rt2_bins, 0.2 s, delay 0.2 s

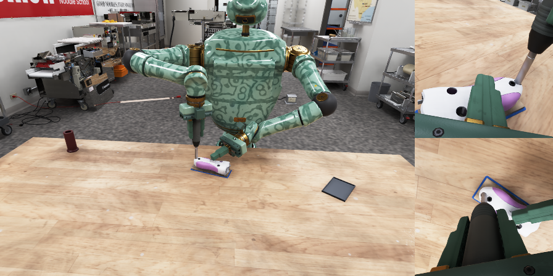R 475 -181 907, 0 0 -100, -50 87 0, 32. L 488 -109 820, 62 -75 -24, -77 -64 0, 0. Base. Camera 1326 -76 1326, -89 -6 -45, -8 100 1

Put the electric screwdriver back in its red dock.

0 128 128 132 128 128 128 204 128 128 130 128 128 128 255 128 128 128
